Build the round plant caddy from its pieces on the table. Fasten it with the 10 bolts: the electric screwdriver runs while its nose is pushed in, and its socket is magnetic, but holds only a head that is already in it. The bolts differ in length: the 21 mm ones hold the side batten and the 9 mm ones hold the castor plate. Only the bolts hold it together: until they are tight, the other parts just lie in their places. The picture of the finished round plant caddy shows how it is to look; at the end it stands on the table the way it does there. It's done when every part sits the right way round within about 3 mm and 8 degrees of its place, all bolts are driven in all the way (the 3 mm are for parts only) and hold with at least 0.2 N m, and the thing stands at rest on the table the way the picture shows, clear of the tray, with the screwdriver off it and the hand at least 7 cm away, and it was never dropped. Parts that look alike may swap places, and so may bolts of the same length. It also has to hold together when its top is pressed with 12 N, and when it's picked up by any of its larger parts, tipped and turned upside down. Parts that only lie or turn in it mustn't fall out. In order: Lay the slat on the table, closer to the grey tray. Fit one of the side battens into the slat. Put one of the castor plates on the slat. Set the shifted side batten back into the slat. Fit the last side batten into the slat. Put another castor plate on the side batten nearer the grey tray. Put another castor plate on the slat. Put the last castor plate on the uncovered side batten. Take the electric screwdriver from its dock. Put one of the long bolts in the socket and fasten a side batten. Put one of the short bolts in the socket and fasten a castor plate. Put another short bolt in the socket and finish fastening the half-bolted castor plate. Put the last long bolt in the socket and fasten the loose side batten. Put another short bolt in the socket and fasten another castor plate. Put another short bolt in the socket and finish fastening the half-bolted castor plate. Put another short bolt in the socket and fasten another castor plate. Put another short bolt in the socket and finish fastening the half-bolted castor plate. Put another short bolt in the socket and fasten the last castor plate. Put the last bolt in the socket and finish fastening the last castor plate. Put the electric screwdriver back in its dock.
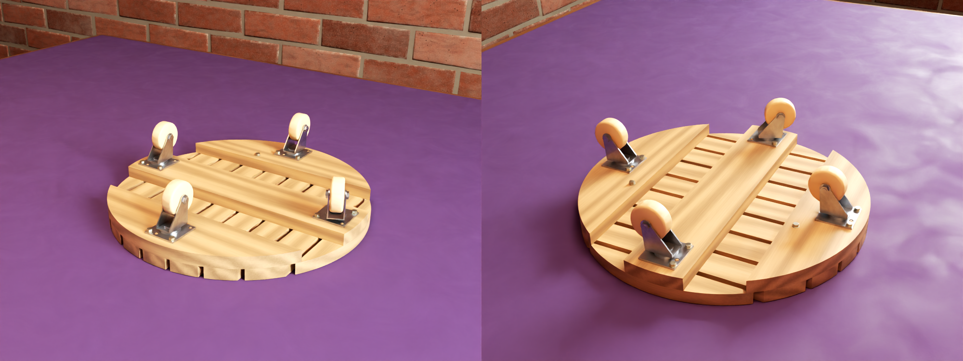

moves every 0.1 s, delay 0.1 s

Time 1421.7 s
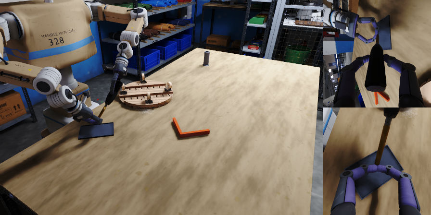C531 R427643456529582549592490462000t500494630i500504631e355564429 L444618481487561422493578562026t500521645i500478646e466554587

R500498502501502501500 L497498502
R499498503502505503500 L497498502
R498498503503508505500
R499498502503509505500
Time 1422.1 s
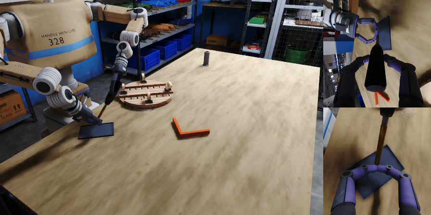C531 R427643456529582549590494457000t500494630i500504631e355564429 L443618482487561422493578562026t500521645i500478646e466554587

R499498502503508504500 L499499501501498502500
L499499500504494506500
L499498500504495506500
L499498500499502498500
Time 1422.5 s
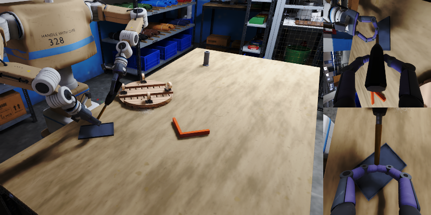C531 R426643456529582550586500449000t500494630i500504631e354565429 L443618481487563424486575565026t500521645i500478646e466554586

L499499501494507491500
L499499502493509489500
L499499501494508491500
hold
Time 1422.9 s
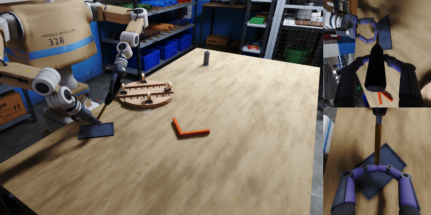C531 R426643456529582550586500449000t500494630i500504631e354565429 L443618481487559421501580560026t500521645i500478646e466555587

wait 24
L499498501
L500498502
L501497503
L501495504e500495500
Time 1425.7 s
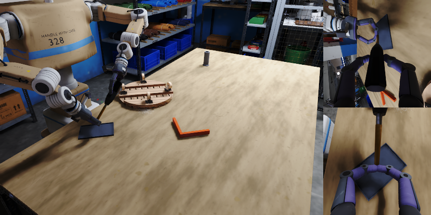C531 R426643456529582550586500449000t500494630i500504631e354565429 L443618481486558420504581558026t500521645i500478646e467555588

L502494506
L503493507
L503493508499501499500
L504493507498502498500
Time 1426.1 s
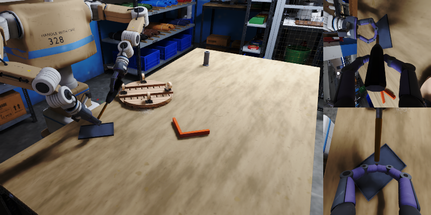C531 R427643456529582550586500449000t500494630i500504631e355565429 L444616483486558420504581558026t500521645i500478646e467553589

R499499502 L504495506498503497500
L502496505497504495500
L502497505495506493500
R500498501499498499500 L501498504493508491500
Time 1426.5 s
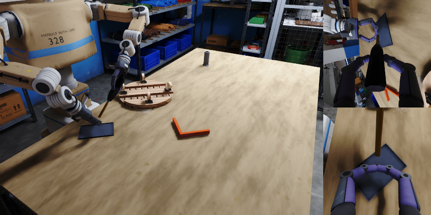C531 R427643456529582550586500449000t500494630i500504631e355565429 L446615485486556418513583555026t500521645i500478646e468552592

R500498501498496498500 L501499503493508491500
R499498501498495497500 L501499502494507492500
R499498501498495497500 L501499502495506493500
R499498501497494496500 L500498502496504495500
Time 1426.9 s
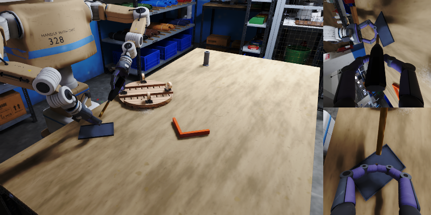C531 R427643456529582550589496455000t500494630i500504631e355564429 L446615486483550415529585544026t500521645i500478646e469554594

R500498502497494496500 L500498502498503497500
R500498502498496497500 L499498501
R500498502499497499500
R499499501
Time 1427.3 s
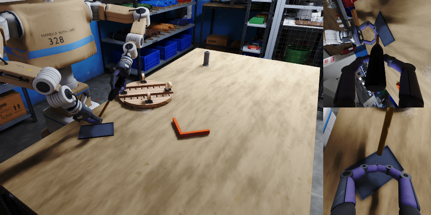C531 R427643456529582549592490462000t500494630i500504631e355564429 L446615486481549415534584541026t500521645i500478646e469555595

hold
hold
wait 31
L498500499
L496502496500499501500
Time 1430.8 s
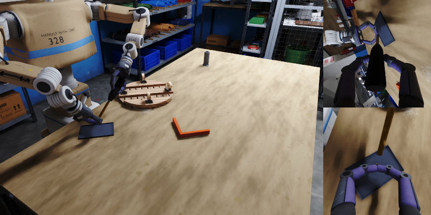C531 R427643456529582549592491462000t500494630i500504631e355564429 L446615486482549415534584541026t500521645i500478646e469555595

L495503495
L496503495501499501500
R499498502500500499500 L497501496500499501500
R499497502 L498500498
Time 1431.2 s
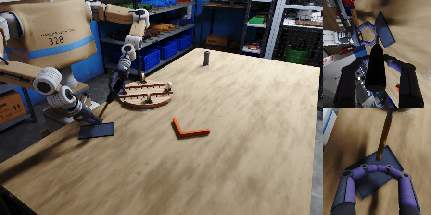C531 R427643456529582549592491462000t500494630i500504631e355564429 L445617483482550415532585542026t500521645i500478646e468556592

R499498501 L497499499
L498499499500500500500e499498494
L498499499
L498499500
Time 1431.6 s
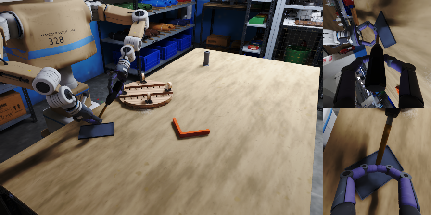C531 R427643456529582549592490462000t500494630i500504631e355564429 L444618482482549415532585542026t500521645i500478646e467557590

R500497502
L498499503
R499498503501504502500 L498499503
R499498502503508505500 L498499502
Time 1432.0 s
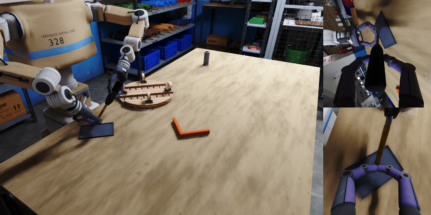C531 R427643456529582549592490462000t500494630i500504631e355565429 L444618482482549415532585543026t500521645i500478646e467557590

R499498502504509506500 L498498501
R499498502503508505500 L498498500500500501500
R500498502502506503500 L499498500503496504500
L499498500505493507500
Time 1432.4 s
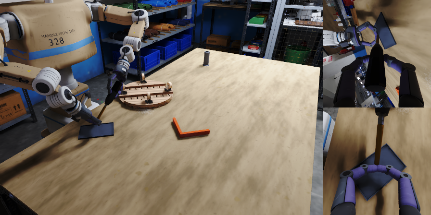C531 R426643456529582550587499451000t500494630i500504631e354565429 L443618482482549415531585543026t500521645i500478646e467557590

L499498500501498502500
L499499500496505495500
R500497503 L500499501493509490500
L500499501493509489500
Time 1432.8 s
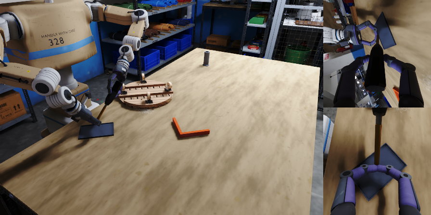C531 R426643456529582550586500449000t500494630i500504631e354566429 L443618481483550415529585544026t500520645i500478646e467557590

L500499501495506493500i500545474
L499499501
hold
hold
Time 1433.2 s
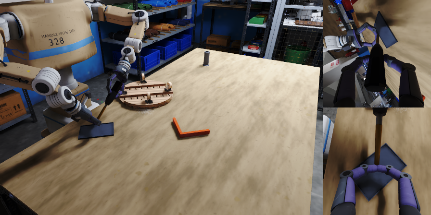C531 R427643456529582549586500449000t500494630i500504631e354566429 L444618481480546414541584536026t500520645i500478646e467558591

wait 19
L500498502
L501497503
L501495504
L502494506
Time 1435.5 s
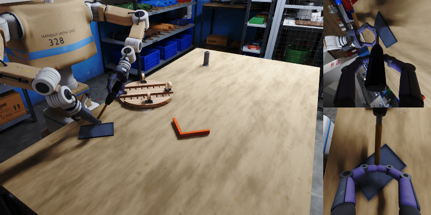C531 R427643456529582550586500449000t500494630i500504631e354566429 L444618482480546414541584535026t500520645i500478646e468558591

L504493507i500545473
L504493507
L503494507
R499499501 L502495506500499501500
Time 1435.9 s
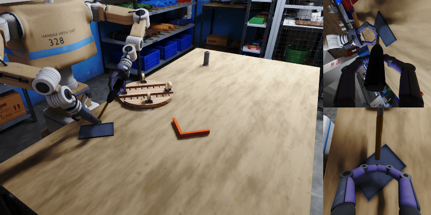C531 R427643456529582550586500449000t500494630i500504631e354566429 L445616484480546414541584536026t500520645i500478646e469556594

L502495504
R499499502499498499500 L501496503500499501500
R499499501498496498500 Le500497498
R500498501498495497500
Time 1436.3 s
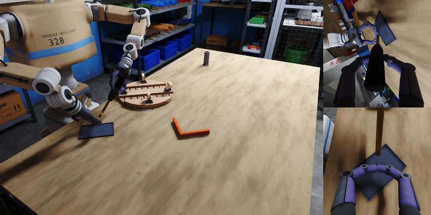C531 R427643456529582550587499450000t500494630i500504631e354566429 L446615486481546413540584536026t500520645i500478646e469556595

R500498501498495497500
R500498501497494496500
R500498501498494496500
R499498501498496497500
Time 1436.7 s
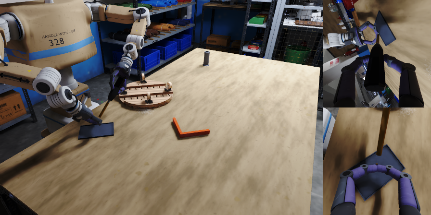C531 R427643456529582549590493458000t500494630i500504631e355565429 L446615486481546413540584536026t500520645i500478646e469555595

R499498502499497498500
hold
hold
hold
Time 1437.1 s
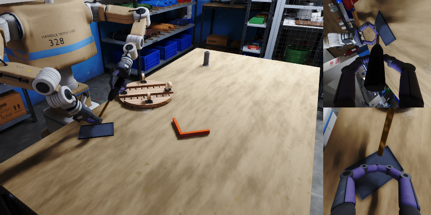C531 R427643456529582550592490462000t500494630i500504631e354565428 L446615486481546413540584536026t500520645i500478646e469555595

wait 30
L499498501499500499500
L497500498498502496500
L495502495497505494500
L495502495496505494500
L496501496496504495500
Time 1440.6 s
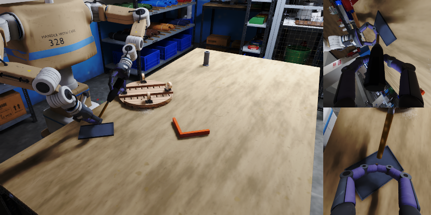C531 R427643456529582550592490462000t500494630i500504631e355565429 L445616484480545413545583533026t500520645i500478646e469556593

L497501498
R499498501 L498501499499501499500
L498500500
L498500500
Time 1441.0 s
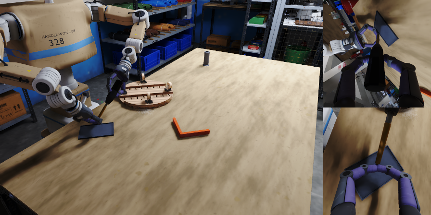C531 R427643456529582550592490462000t500494630i500504631e355565429 L444617482479543412550582528026t500520645i500478646e468558592

L498499500
hold
L498498502
R500498502500502501500 L498498502
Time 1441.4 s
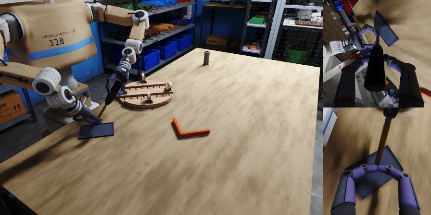C531 R427643456529582550592490462000t500494630i500504631e354565428 L443618482479543412550582528026t500520645i500478646e468558591

R499498502501505503500 L498498502
R499498502503508505500e504498502 L498498502t500468483
R499498502503509505500
R499498502503508504500 L499499501499501499500
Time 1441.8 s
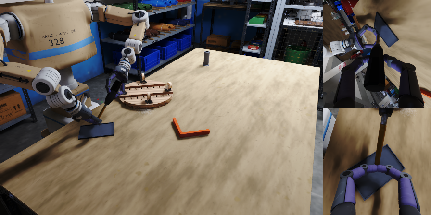C531 R427643456529582549589495455000t500494630i500504631e354565429 L443618482479543412550582528026t500520645i500478646e468558591

L499499500498503496500
R500498502500501501500 L499498500496505494500
L499499500495506493500
R500497502 L500499501
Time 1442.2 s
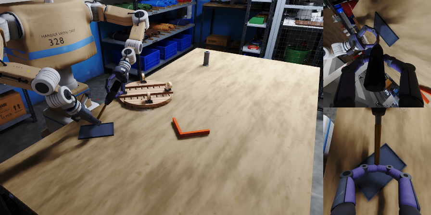C531 R426643456529582549586500449000t500494630i500504631e354565429 L443618482477542412556580523026t500520645i500478646e468558591

L500498501501498503500
L499497500505493509500
L499497500507491511500
L499498500506492510500
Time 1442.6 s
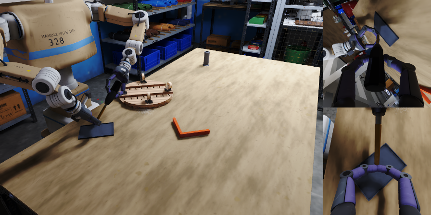C531 R426643456529582549586500449000t500494630i500504631e354565429 L443618482478542412553581525026t500520645i500478646e468559591

hold
hold
hold
hold
hold
hold
hold
hold
Li500546472
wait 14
L500498501
L500497502
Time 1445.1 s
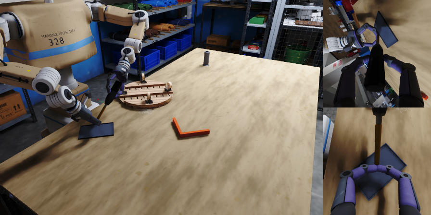C531 R426643456529582549586500449000t500494630i500504631e354565429 L443618482480545413544583533026t500520645i500478646e468558591

L501496504
L502495505
L503494506
L503493507500499500500
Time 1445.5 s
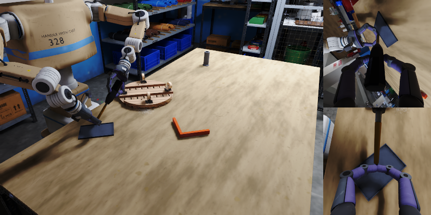C531 R427643456529582549586500449000t500494630i500504631e354565429 L444617483480545413544583533026t500520645i500478646e468558592

L503493507501499501500e501493503
L503493506501499502500
R499500502 L503494505502497504500
L502497505503495506500
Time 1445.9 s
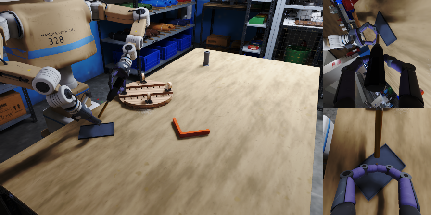C531 R427643456529582549586500449000t500494630i500504631e355564429 L445615485481546413542584535026t500520645i500478646e469555594

R499498501499498499500 L501497504503494507500
R499498501499497498500 L500498503504494508500
R499498501498496497500 L500498502504494507500
R499498501498494497500 L500498501504495506500
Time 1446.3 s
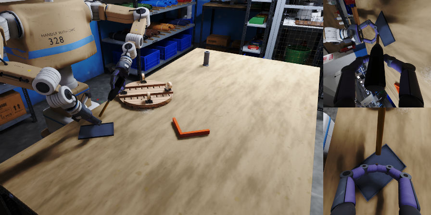C531 R427643456529582549588498452000t500494630i500504631e355565429 L446615486483549415529585544026t500520645i500478646e469555595

R500498501498494496500 L499497500502496505500
R500498502498494496500 L499498501501498503500
R499498502498495497500
R500498501498497498500
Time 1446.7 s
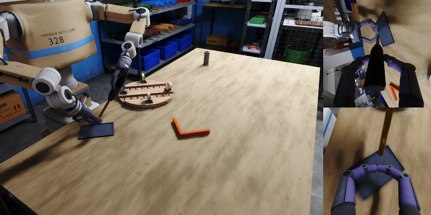C531 R427643456529582550591491460000t500494630i500504631e355564429 L446615486484551415521585548026t500520645i500478646e469555595

hold
hold
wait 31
L499498501
L497501498499501498500
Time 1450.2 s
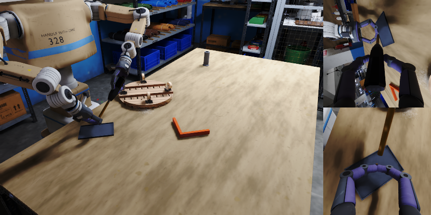C531 R427643456529582549592490462000t500494630i500504631e355564429 L446615486484551415522585547026t500520645i500478646e469555595

L495503496498502497500
L495503496497503496500
L496502496497503496500
R499497502 L497501497
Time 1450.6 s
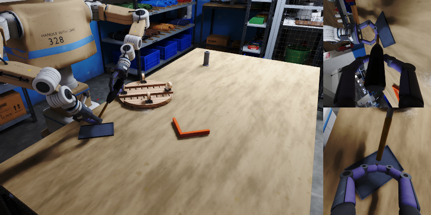C531 R427643456529582549592490462000t500494630i500504631e355564429 L445617484484549415527585544026t500520645i500478646e468557593

L498500498
L498499499
L498499500
L499499500
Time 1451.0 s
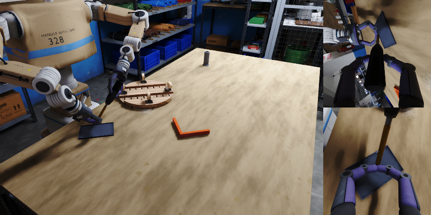C531 R427643456529582549592490462000t500494630i500504631e355564429 L444618482484549414528586543026t500520645i500478646e468558591

L499499500e499498495
L498498501
R499498501500501501500 L497497502
R499498502502504503500 L498497503
